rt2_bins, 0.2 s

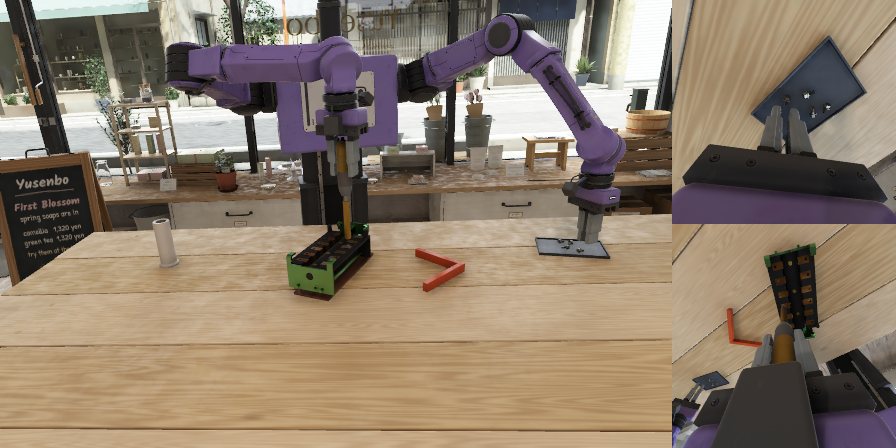R 485 -47 245, 0 0 -100, -59 -81 0, 30. L 507 508 40, 0 0 -100, -98 -18 0, 12. Base. Camera 1412 -186 475, -93 12 -35, 14 99 -6

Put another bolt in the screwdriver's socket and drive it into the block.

0 128 128 142 128 128 128 255 128 128 128 128 128 128 223 128 128 128
